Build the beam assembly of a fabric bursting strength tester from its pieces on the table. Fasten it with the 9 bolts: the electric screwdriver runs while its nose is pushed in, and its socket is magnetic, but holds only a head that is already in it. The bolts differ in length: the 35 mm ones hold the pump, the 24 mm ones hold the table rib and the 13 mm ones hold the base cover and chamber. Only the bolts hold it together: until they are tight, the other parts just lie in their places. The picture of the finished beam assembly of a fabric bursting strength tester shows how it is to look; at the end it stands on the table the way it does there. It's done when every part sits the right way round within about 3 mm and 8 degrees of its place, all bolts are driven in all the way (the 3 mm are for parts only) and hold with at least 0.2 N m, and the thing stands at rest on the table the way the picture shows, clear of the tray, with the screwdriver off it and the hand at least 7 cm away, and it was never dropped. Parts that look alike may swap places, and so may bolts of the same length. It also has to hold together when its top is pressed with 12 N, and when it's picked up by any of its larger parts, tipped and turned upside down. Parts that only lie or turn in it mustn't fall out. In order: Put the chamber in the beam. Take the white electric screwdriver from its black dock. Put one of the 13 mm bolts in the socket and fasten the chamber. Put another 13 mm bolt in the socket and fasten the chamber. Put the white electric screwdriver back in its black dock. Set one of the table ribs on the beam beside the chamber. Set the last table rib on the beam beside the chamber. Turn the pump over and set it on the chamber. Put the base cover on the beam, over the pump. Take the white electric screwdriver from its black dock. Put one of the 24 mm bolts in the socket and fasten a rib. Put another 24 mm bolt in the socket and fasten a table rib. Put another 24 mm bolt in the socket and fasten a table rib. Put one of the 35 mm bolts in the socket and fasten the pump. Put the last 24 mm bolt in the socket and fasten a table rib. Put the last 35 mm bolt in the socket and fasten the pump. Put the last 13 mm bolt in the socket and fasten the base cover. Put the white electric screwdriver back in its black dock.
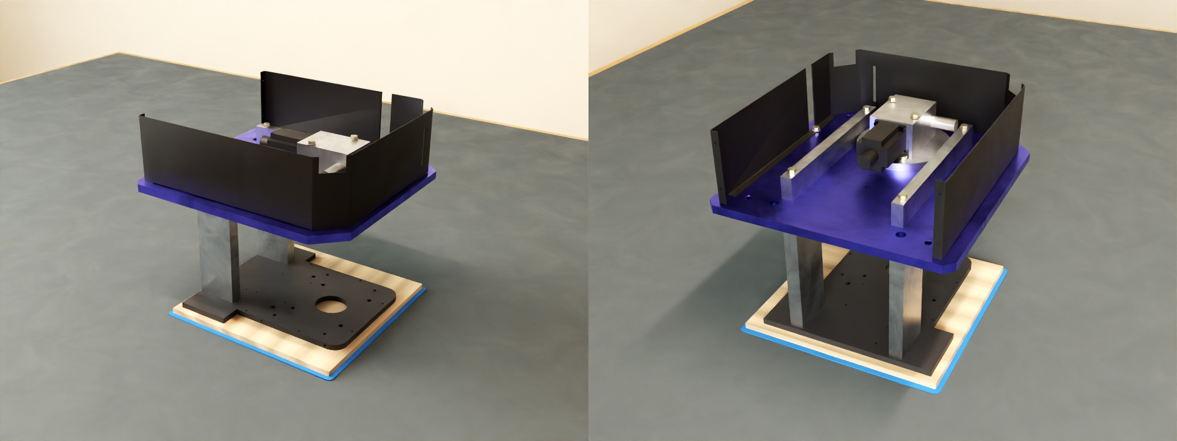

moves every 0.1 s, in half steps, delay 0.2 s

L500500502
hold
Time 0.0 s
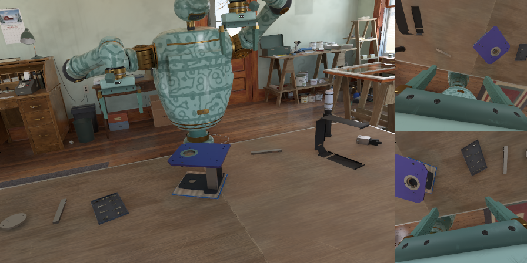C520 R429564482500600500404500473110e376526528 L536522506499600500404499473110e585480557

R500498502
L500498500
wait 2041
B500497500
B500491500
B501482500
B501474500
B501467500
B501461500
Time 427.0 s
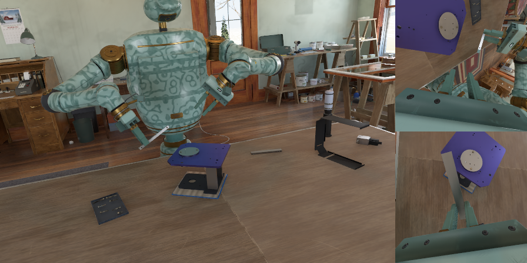C520 R451591482552585491549462421017e357555514 L494572501430571512430429510028e576541552

R592470532462452488500
R588474532460456488500
R580476530464460488500
R566480524472468490500
R546486516480480494500
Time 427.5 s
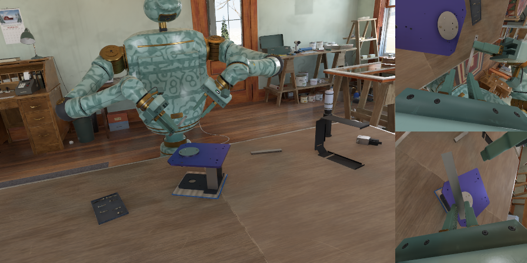C520 R476583491565575488570435469017e373562509 L493573501430571512430429510028e576542552

R526492510488488496500
R510496504
R502498502
hold
R500498502500500500500
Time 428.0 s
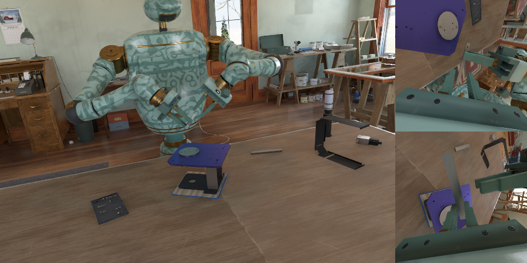C520 R485581494569571488570430488017e378564508 L493573501430571512430429511028e576542552

hold
hold
R498498500
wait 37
L496504502
L490508502
L482514502
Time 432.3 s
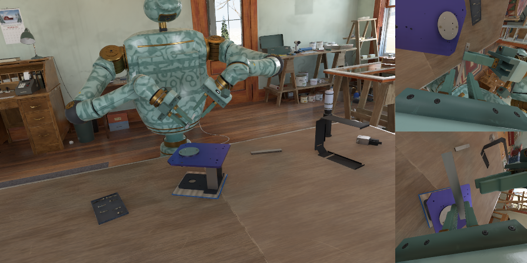C520 R485581494569571488570430488017e378564507 L493574501430571512430429511028e576542552

L478518504
L478520504
L480518504
L486514504
L488510504
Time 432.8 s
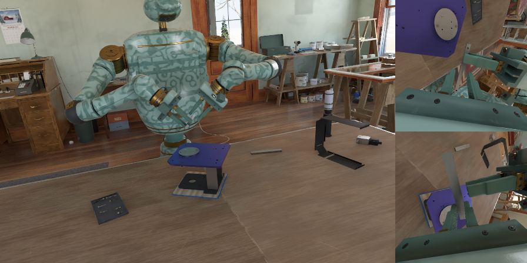C520 R485581494569571488570430488017e378564507 L488578502430571512430429511028e574545550

L492508502
L494506500
L496502500
L496500502
hold
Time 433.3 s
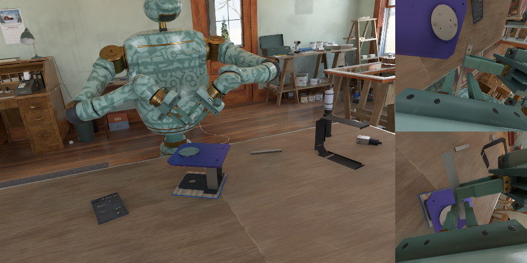C520 R485581494569571488570430488017e378564507 L485581502430571512430429511028e572547550

hold
L500500502500500498472
hold
L500498500
hold
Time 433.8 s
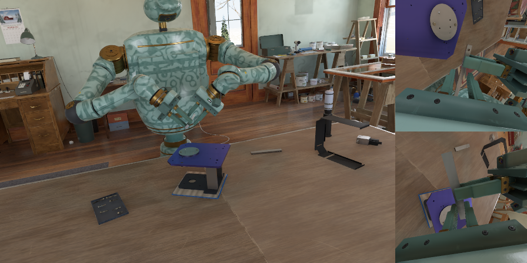C520 R485581494569571488570430488017e378564508 L485581502431571512430430510008e572547549

hold
hold
hold
hold
L500500500500500500500
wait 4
R500498502500500500522
hold
L500498502
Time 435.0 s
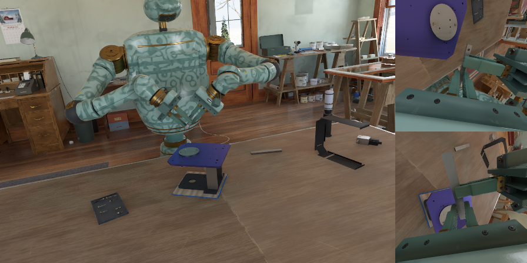C520 R485581494569571488570430488025e378564507 L485581502431571512430430511008e572547549

hold
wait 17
R498498502
R496494502
R490488502
R484484502
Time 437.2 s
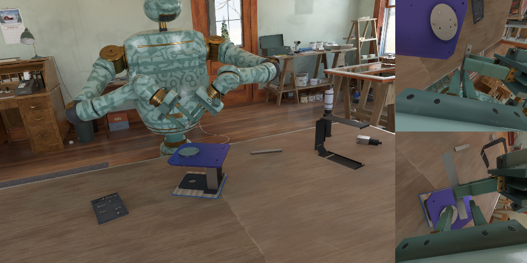C520 R485581494569571488570430488039e378563507 L485581502431571512430430511008e572547549

R478480504
R472476506500500502500
R464472506502500508500 L502494500
R454472504502500512500 L506492500500498500500
R442474504502498518500 L514488492506492494500
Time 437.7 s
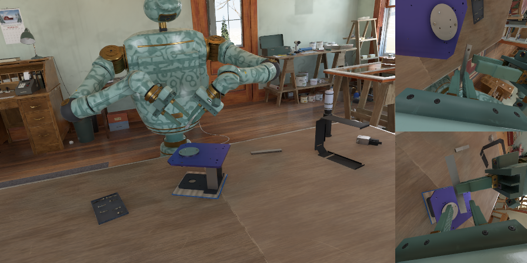C520 R479576494568572488571431488039e372558507 L485581502431571512430430511008e572546549

R432476504504498522500 L520482484512484486500
R424482502504500522500 L518482472518474478500
R420490500504500524500 L516486458522464472500
R418494500506500524500 L512494448524456468500
R420496500506500524500 L506502442526452464500
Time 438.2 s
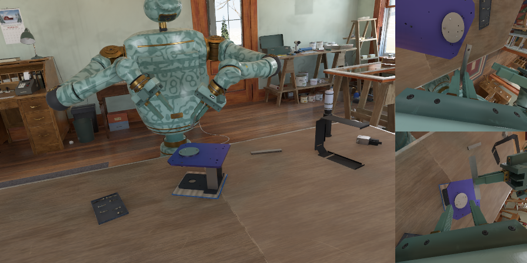C520 R459569495553584490583446486039e361544507 L490577496441580510420442487008e571537545

R420496500504500524500 L502508440524448464500
R420496500504500524500 L498512440518446464500
R418498500504500526500 L496518440514446464500
R418500498504498526500 L494524442512444466500
R418502496506498524500 L494530446508442466500
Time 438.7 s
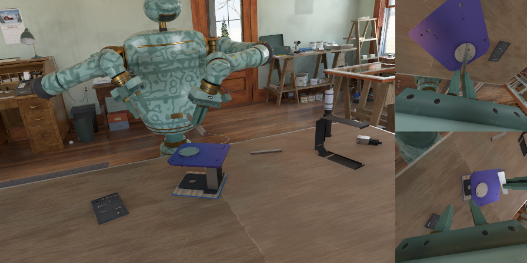C520 R439568495535593493592464484039e350534512 L491580481464593506423474442008e555524532

R420502498506500524500 L496532450504442468500
R420502500504500524500 L496538460502448470500
R422502498504500526500 L496544470500456474500
R428502496504500524500 L498544480498466482500
R434502496504500520500 L500540490498478488500
